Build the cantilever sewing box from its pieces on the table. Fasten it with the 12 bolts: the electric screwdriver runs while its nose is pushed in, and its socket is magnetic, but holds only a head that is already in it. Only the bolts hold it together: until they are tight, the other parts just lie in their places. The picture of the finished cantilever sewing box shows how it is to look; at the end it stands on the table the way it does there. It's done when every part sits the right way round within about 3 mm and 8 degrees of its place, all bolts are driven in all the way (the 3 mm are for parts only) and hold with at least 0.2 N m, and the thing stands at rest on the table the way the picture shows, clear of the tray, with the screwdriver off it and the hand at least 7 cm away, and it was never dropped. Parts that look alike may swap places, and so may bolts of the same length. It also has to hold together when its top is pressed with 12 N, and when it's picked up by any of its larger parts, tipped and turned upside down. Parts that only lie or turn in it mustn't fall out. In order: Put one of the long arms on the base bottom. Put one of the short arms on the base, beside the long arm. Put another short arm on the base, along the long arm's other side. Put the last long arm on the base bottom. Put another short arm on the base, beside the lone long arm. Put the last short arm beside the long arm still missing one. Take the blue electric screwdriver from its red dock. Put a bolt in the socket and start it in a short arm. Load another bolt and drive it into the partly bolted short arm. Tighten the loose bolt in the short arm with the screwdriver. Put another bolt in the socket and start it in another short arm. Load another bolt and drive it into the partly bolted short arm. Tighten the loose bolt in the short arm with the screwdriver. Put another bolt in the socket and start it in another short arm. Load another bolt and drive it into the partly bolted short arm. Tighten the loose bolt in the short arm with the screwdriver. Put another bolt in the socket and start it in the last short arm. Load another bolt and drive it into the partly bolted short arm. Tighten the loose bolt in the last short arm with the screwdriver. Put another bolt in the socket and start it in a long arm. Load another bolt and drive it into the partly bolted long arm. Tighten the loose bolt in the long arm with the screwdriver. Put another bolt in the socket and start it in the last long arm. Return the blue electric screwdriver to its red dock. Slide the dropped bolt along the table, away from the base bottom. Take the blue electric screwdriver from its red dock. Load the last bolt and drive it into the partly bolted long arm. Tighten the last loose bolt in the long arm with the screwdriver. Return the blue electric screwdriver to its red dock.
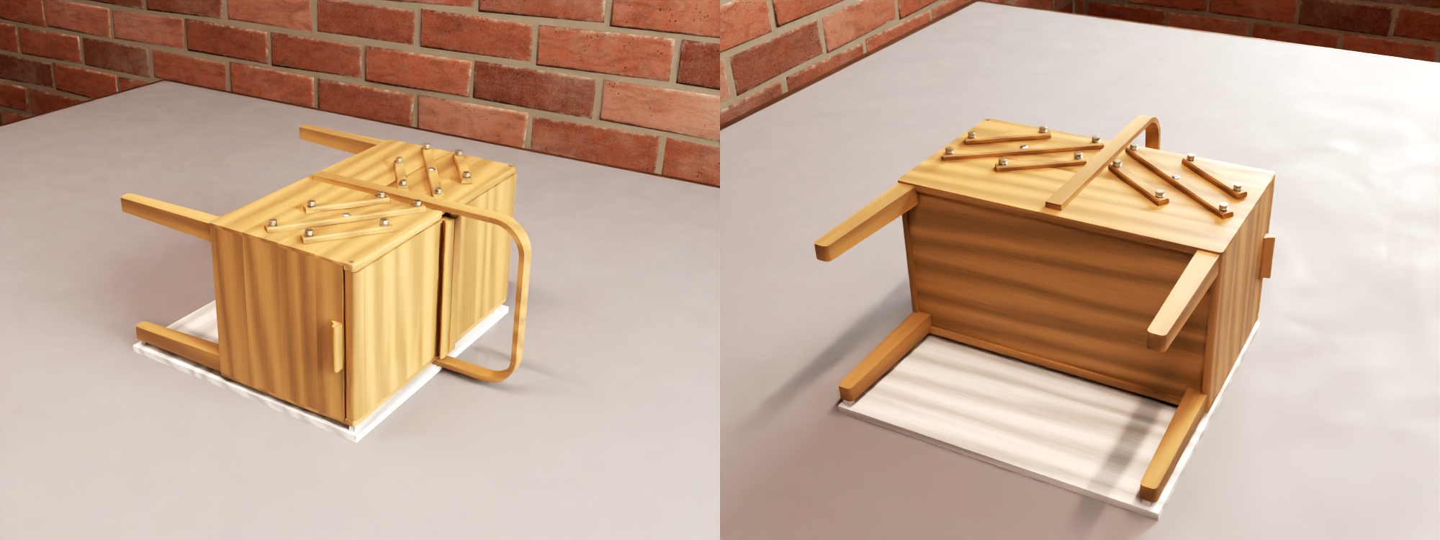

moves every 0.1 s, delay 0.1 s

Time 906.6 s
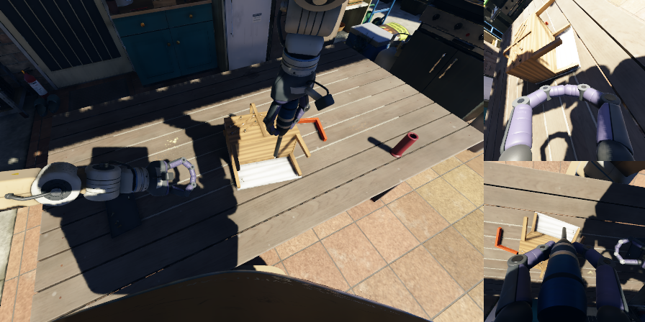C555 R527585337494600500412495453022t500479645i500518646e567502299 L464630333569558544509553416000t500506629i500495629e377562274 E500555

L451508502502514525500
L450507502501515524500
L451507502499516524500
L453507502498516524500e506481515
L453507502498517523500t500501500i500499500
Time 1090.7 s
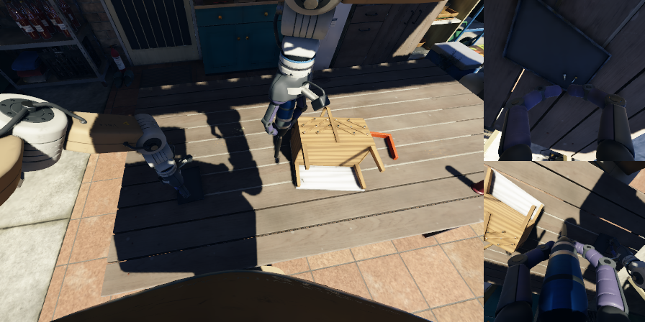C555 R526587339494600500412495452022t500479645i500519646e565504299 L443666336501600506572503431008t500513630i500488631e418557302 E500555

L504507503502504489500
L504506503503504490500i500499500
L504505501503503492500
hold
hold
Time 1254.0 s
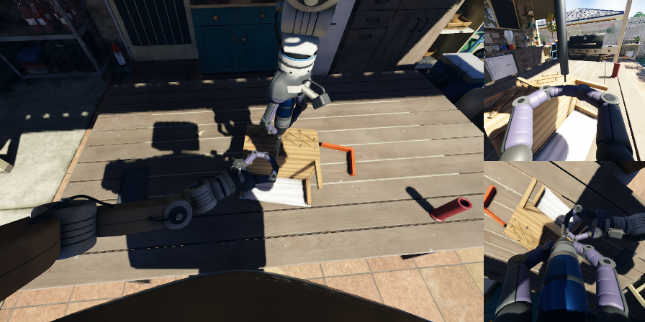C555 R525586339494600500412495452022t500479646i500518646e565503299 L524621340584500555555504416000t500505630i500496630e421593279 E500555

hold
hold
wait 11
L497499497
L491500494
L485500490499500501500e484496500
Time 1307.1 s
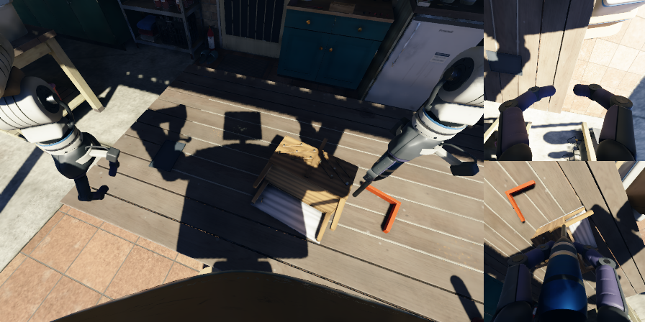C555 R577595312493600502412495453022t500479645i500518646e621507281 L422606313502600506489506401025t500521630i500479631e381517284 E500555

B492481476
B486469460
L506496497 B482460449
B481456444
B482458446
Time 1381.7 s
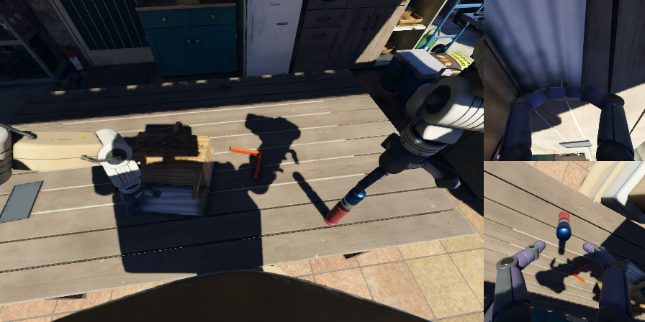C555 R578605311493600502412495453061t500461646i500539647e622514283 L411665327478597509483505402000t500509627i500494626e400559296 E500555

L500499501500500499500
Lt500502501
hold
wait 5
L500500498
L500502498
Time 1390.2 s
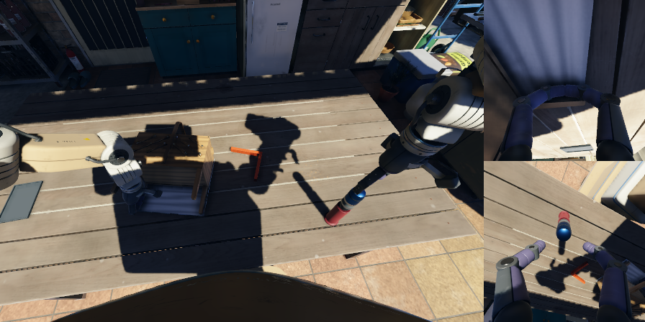C555 R578605311493600502412495453061t500461646i500539647e622514283 L411668328479597509483505402000t500506629i500496630e400561295 E500555

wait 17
L501498499
L503498498
L504498498
L504498498
L504498499i500504497
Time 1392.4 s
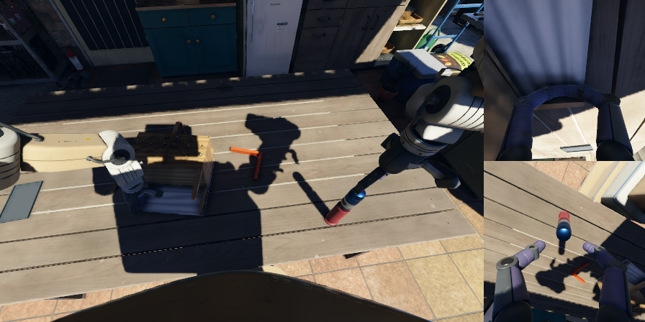C555 R578605311493600502412495453061t500461646i500539647e622514283 L412668328479597509483505402000t500506629i500496630e401561296 E500555

L504498499
L505499498
L506499497
L506498496
L506498497
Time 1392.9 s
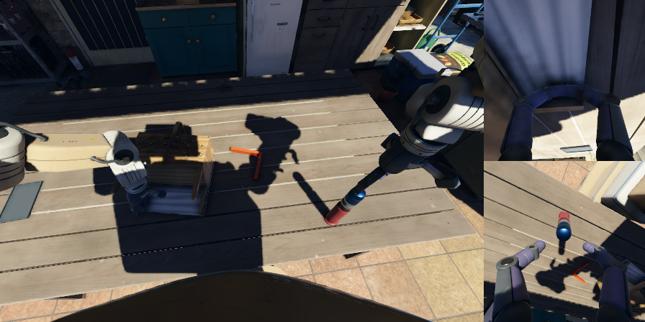C555 R578605311493600502412495453061t500461646i500539647e622514283 L415667327479597509483505402000t500506629i500496630e402562296 E500555

L506499498
L506499497
L506498497
L506498497
L506499497
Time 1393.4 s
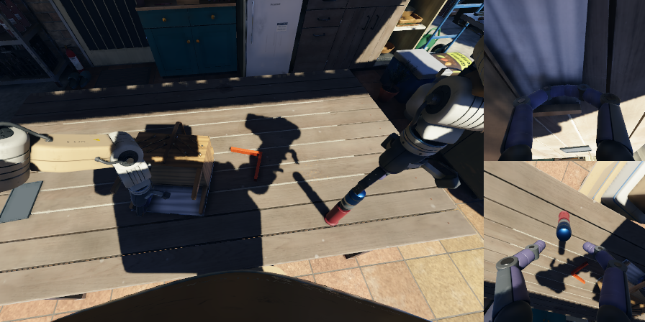C555 R578605311493600502412495453061t500461646i500539647e622514283 L418667326479597509483505402000t500506629i500496630e404562297 E500555

L505499497
L503499498
L501499499
hold
hold
hold
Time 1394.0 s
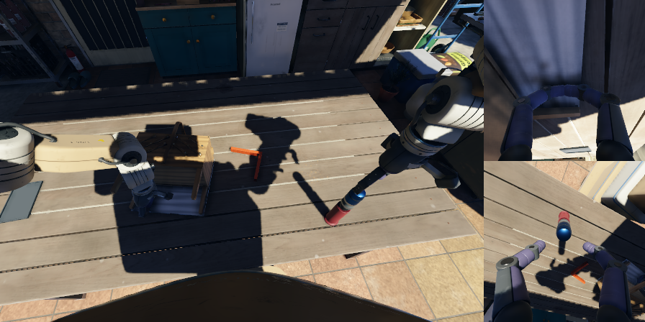C555 R578605311493600502412495453061t500461646i500539647e622514283 L420667326479597509483505402000t500506629i500496630e405563297 E500555

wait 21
Li500505497
hold
hold
hold
hold
Lt500498500
hold
hold
L500498498t500498499
L500497495
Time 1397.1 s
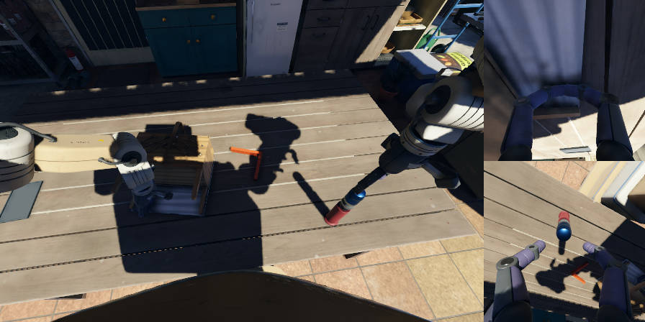C555 R578605311493600502412495453061t500461646i500539647e622514283 L420667326479597509483505402000t500505630i500496630e405563297 E500555

L500496493500499499500
L501496491
L501497489499500499500
L500498486
L500498483
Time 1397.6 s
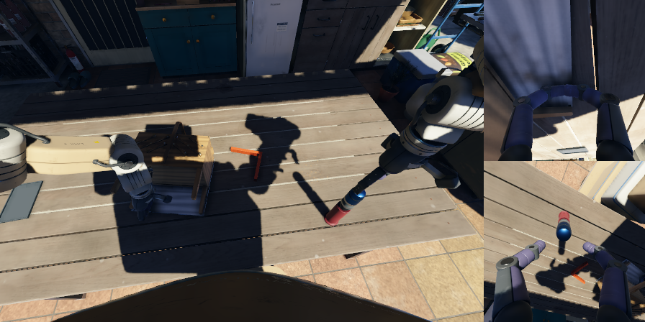C555 R578605311493600502412495453061t500461646i500539647e622514283 L420666322480598508484505401000t500505630i500496630e402562296 E500555

L500499482
L500499482
L500499484
L500499484e496499498
L501499484
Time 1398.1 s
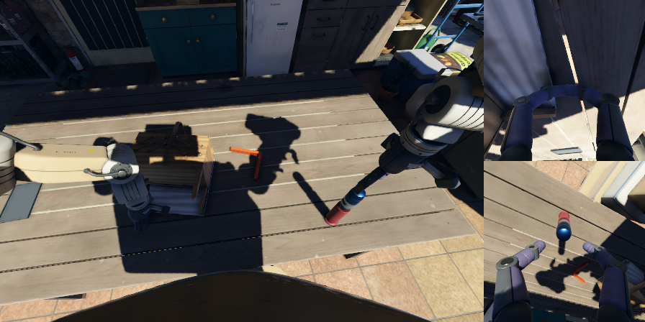C555 R578605311493600502412495453061t500461646i500539647e622514283 L421666313480598508484505401000t500505630i500496630e399563294 E500555

L501499484
L500500485
L500501487i500506496
L500501488
L500501489
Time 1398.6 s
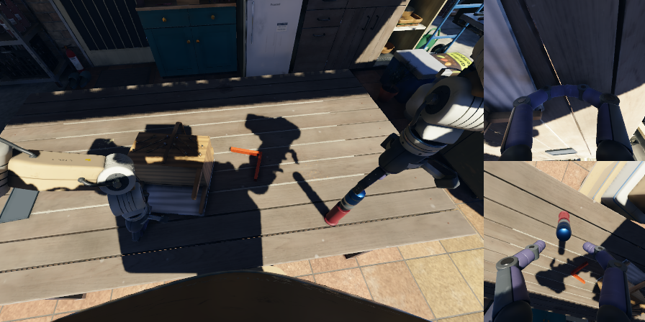C555 R578605311493600502412495453061t500461646i500539647e622514283 L421667306481598508484505401000t500505630i500496630e397564292 E500555

L499502490
L500502492
hold
hold
hold
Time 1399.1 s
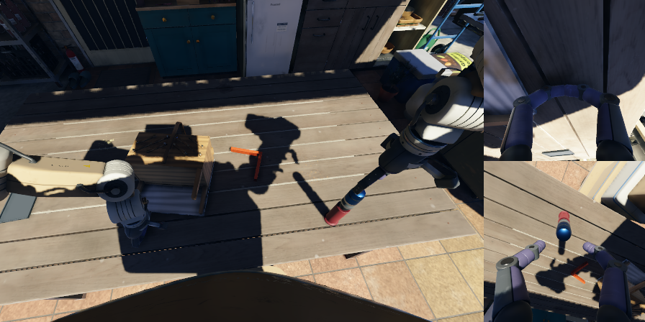C555 R578605311493600502412495453061t500461646i500539647e622514283 L421668303480598508484504401000t500505630i500497630e396565291 E500555

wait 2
L499500499
L499501499
L499501499
L500501499
L500502499
L500502498
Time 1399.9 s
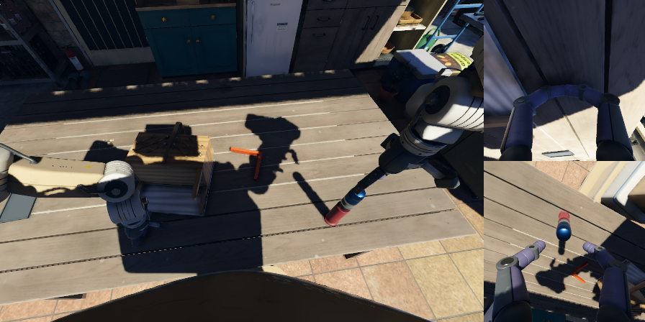C555 R578605311493600502412495453061t500461646i500539647e622514283 L421669303481598508484504401000t500505630i500497630e396566291 E500555

L500499499
Lt500498500
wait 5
Lt500499500i500503498
Lt500500499i500501500
Lt500502500i500498500
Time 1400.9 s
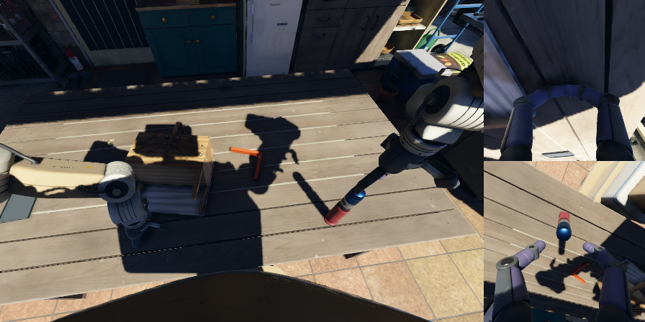C555 R578605311493600502412495453061t500461646i500539647e622514283 L421669303481598508484504401000t500505630i500497630e396566291 E500555

Lt500505500i500495500
hold
hold
hold
Lt500502500
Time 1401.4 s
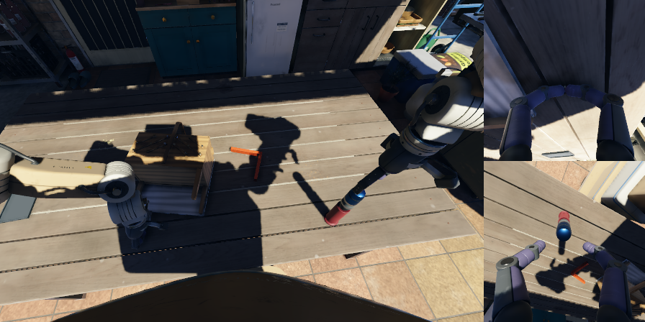C555 R578605311493600502412495453061t500461646i500539647e622514283 L421669303481598508484504401001t500510629i500492630e396566291 E500555

Lt500505501i500496500
Lt500506501
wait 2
Lt500503501i500498500
Lt500502501
L499498499
L500497499
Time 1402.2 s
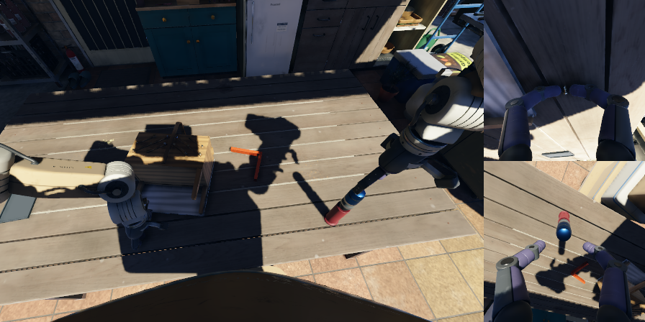C555 R578605311493600502412495453061t500461646i500539647e622514283 L421669303480598508484504401013t500516630i500487630e396566291 E500555

L500496499t500500501
L500494499t500497500
L500492499
L500491498
L500491498
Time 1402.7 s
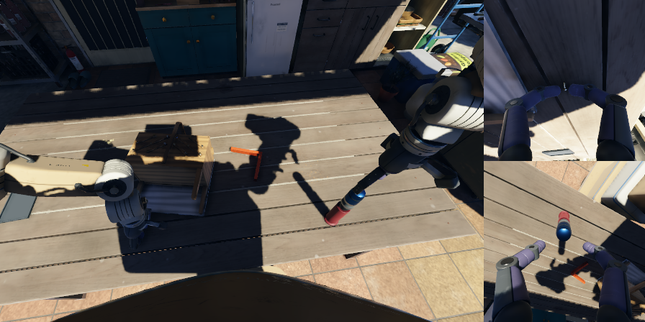C555 R578605311493600502412495453061t500461646i500539647e622514283 L421667303481598508484505401011t500514630i500487630e396565291 E500555

L500491499
L500492500
hold
hold
hold
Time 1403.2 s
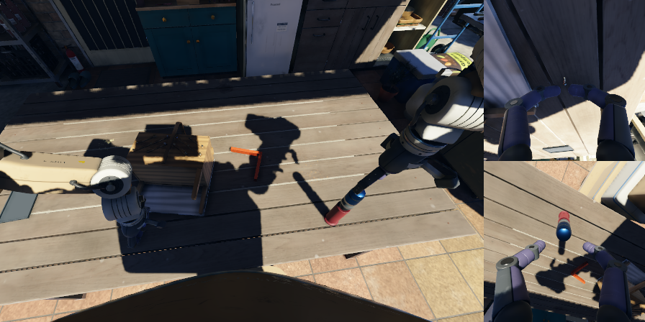C555 R578605311493600502412495453061t500461646i500539647e622514283 L421664302481598508484504401010t500514630i500487630e395563291 E500555

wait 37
R500500499t500499500i500501500 L500498499500501499500
R500504499499500500500 L499497498499507497500
R500509499499500499500 L499495497497514494500
R500512499499500499500i500501500 L498493496496525491500t500498499i500503499
R501511499499500499500 L498491496495535488500t500496497i500507497
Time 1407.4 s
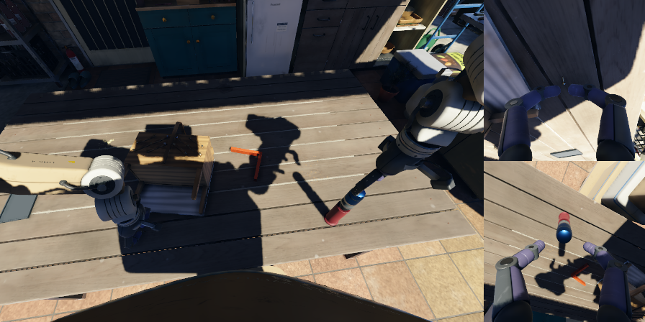C555 R578608312494600501412495453063t500460646i500539647e621515284 L421663302487599507470503405010t500514630i500487630e392562290 E500555

R500506498499500499500 L499493496495540489500t500495497i500508496e479485489
L500495497497543492500t500501501i500498501
L501497499498546495500
L501498499499547498500i500495503
R501499499 L501499499500547499500e504493506
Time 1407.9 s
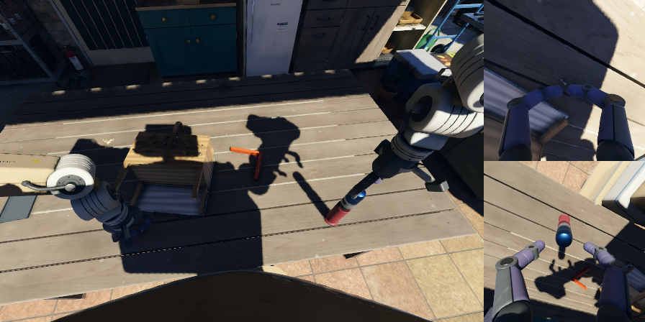C555 R579610311495600500412495453063t500460646i500540647e620517286 L424661300505600502413505451007t500512630i500489630e383555285 E500555

L501499499500546500500
R500499499 L501500500500545500500
L501500500500545500500e502502501
L501500500500546500500
L501500500500547500500
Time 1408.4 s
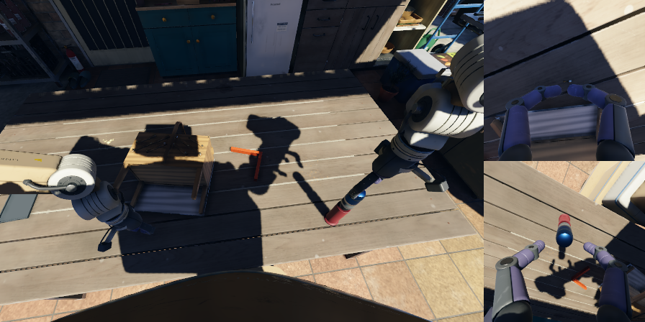C555 R579610311495600500412495453063t500460646i500540647e620517286 L426661297505600497408505539008t500513630i500488630e384554287 E500555

L501499501500546500500e502501501
L501499500500545500500
L500500500500545500500
L501500501501546500500e502502502
L501499500501544500500
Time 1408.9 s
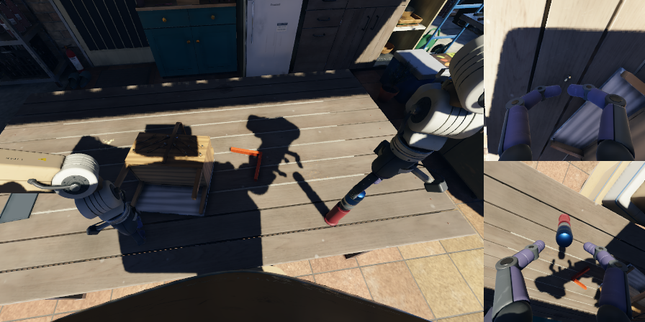C555 R579611311495600500412495453063t500460646i500540647e620517286 L425662295501600494459506591008t500513630i500488630e385554288 E500555

L501499499500540500500
L501499500500531500500e503500502
L501500500500521500500e501504498
L501500499500510500500
hold
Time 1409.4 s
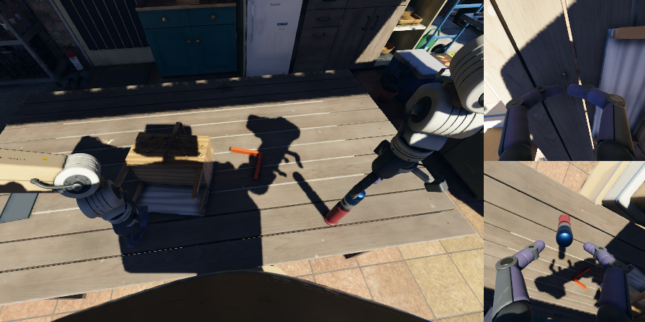C555 R579611311495600500412495453063t500460646i500540647e620518286 L424663295498600495514506599008t500513630i500488630e385555288 E500555

hold
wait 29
R500500499
R500507499
R500514499t500501500i500498500
R500520499t500505499i500493499
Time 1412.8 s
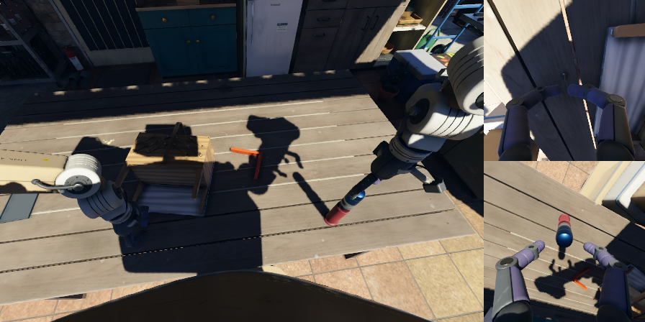C555 R579612311495600500412495453063t500460646i500540647e620518287 L424663295498600495515506599008t500513630i500488630e385555288 E500555

R501523499t500510499i500485498
R500526499t500518497i500474494
R500526498t500518497i500476494
R500522498t500495501i500508502
R501517498t500491502i500515504
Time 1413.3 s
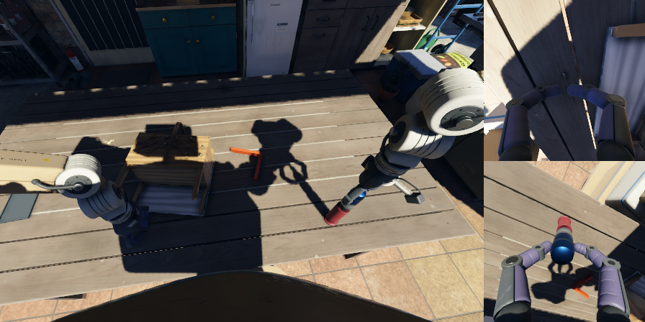C555 R579625311495600499412495453031t500473644i500521643e619526290 L424663295498600495515506599008t500513630i500488630e385555288 E500555

R501511498t500490502i500517504
Rt500496501i500507501
Rt500500501i500501500
Rt500501500i500498499
hold
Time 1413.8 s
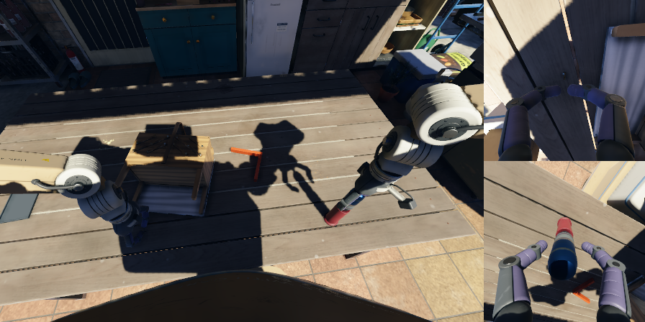C555 R579630311495600500412495453054t500465647i500535647e619530290 L424663295498600495515506599008t500513630i500488630e385555288 E500555

Rt500501499
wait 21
Rt500501500i500499500
R500503499t500503500i500496500
R500509500500500501500t500507499i500490498
R499514500t500512498i500482496
R500515499499500501500t500516496i500478494
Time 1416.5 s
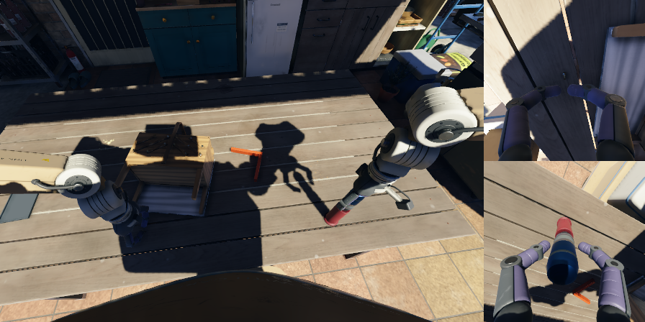C555 R579633312494600499412494453041t500470645i500528646e619531290 L424663295498600495515506599008t500513630i500488630e385555288 E500555

R500514500499500502500t500497501i500505502e500515500
R501515500t500494502i500509503
R501513499t500495502i500508503
Rt500499501i500503501
Rt500501500i500499500
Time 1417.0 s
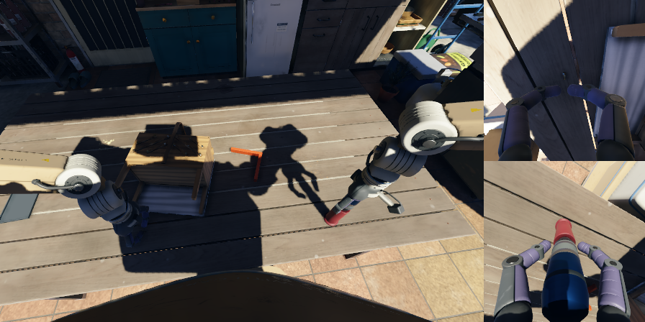C555 R579640312492600498412492453044t500469646i500530647e618537291 L424663295498600495515506599008t500513630i500488630e385555288 E500555

hold
hold
Rt500501500i500498500
Rt500508498i500490497
Rt500515495i500479493
R500499499t500521493i500471489
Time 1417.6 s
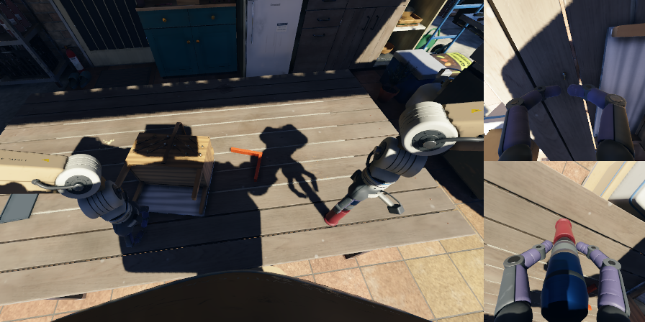C555 R579640312492600498412492453032t500475645i500524646e619537291 L424663295498600495515506599008t500513630i500488630e385555288 E500555

Rt500512496i500482494
Rt500519493i500472488
Rt500520492i500471487
Rt500521492i500470487
hold
hold
hold
hold
hold
hold
hold
hold
hold
hold
hold
hold
hold
hold
hold
hold
hold
hold
Ri500470486
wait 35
R500498499
R500492499
R500484499
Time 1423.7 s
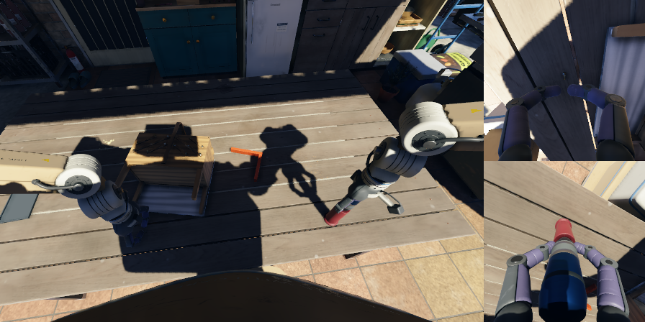C555 R579640312492600498412492453024t500479645i500520645e619537291 L424663295498600495515506599008t500513630i500488630e385555288 E500555

R500474500
R499469500500500499500
R499468500
R498468499500500499500
R499468500
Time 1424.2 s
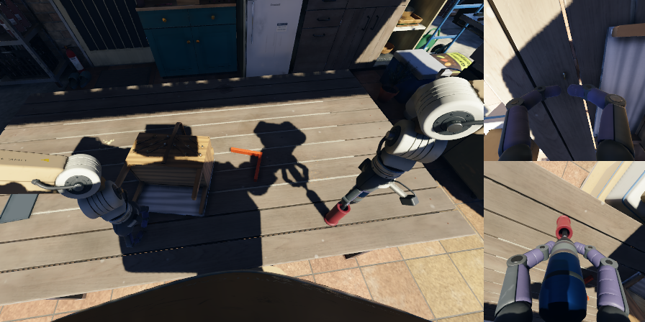C555 R578625312493600499412493453024t500479645i500520645e620529289 L424663295498600495515506599008t500513630i500488630e385555287 E500555

R500468500501500499500
R500468500
R499468499e498480496
R499462499e496470494
R499456498
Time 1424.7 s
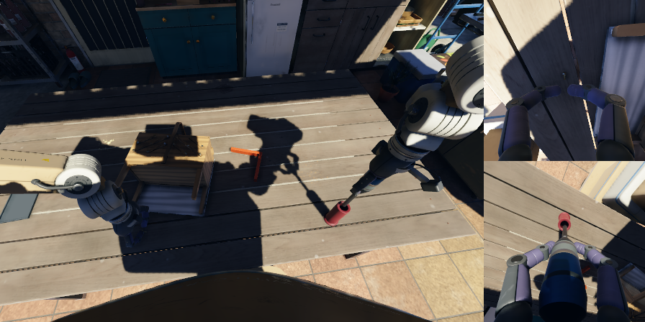C555 R578608312494600500412494453024t500479645i500520645e621517285 L424663295498600495515506599008t500513630i500488630e385555287 E500555

R493454501e489463493
R485455505
R473465512500500499500
R463477518e463482519
R458486522
